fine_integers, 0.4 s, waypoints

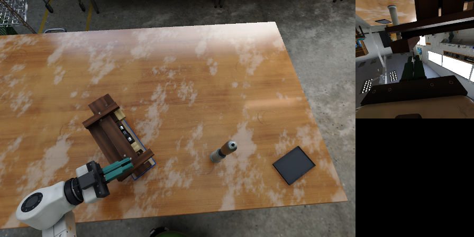R 497 369 219, 75 -65 -10, 65 76 -4, 6. Base. Head 20 68. Camera 495 215 706, 35 13 -93, 34 -94 0
49654,36884,21856,5662,16068,-5643,603,0,0,0,3493,11884

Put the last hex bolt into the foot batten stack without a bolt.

49820,36798,21069,5658,16063,-5643,0,0,0,0,3485,11882
